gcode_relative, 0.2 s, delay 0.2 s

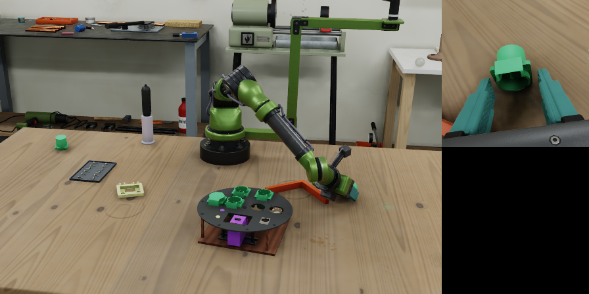R 268 379 781, -70 40 -60, 50 87 0, 52. Camera 1726 242 1466, -92 -14 -36, -15 99 1

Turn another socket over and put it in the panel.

G91 G1 X0.0 Y0.0 Z0.0 A0.0 B0.0 C0.0 S31.2
